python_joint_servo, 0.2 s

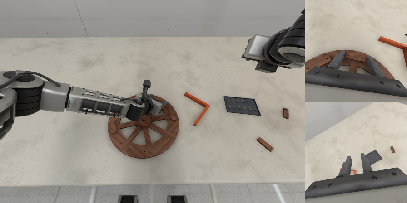R joints 62 66 -59 132 37 -95 79, 466 -311 295, 68 -31 -66, -41 -91 0, 29. L joints 67 18 -115 87 -1 -41 -84, 513 -23 30, 68 -41 -61, -52 -86 0, 67. Torso joints 441. Base. Head 0 53. Camera 114 0 545, 60 0 -80, 0 -100 0
right.servo_j([1.083, 1.158, -1.032, 2.305, 0.637, -1.653, 1.381])
right.gripper.move(0.029)
left.servo_j([1.165, 0.317, -2.000, 1.512, -0.011, -0.708, -1.472])
left.gripper.move(0.067)
torso.move(0.441)
base.move(0.000, 0.000, 0.000)
head.move(0.001, 0.925)

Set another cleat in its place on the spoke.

left.servo_j([1.194, 0.325, -2.000, 1.548, 0.021, -0.725, -1.487])
head.move(0.000, 0.925)
